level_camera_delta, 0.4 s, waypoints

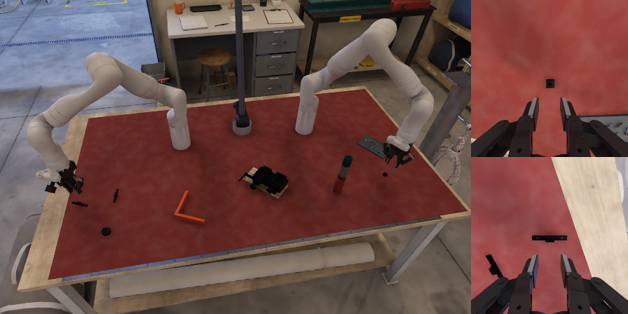R -672 1000 801, 0 100 0, -97 0 23, 32. L 702 1002 958, 0 100 0, -64 0 77, 31. Camera 1093, 0 71 70, 100 0 0

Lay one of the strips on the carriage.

R498563500496502496499 L500500500500500500500
